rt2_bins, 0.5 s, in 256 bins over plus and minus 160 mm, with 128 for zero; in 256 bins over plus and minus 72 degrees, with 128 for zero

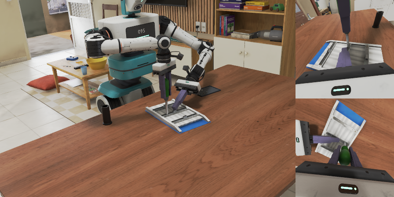R 471 -132 130, 1 0 -100, 21 -98 1, 35. L 478 -83 48, 19 -87 -46, -98 -21 -1, 0. Base. Camera 1553 -1097 722, -73 57 -39, 64 77 -7

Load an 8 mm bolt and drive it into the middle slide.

0 128 127 127 128 128 128 255 128 128 128 128 128 128 255 128 128 128
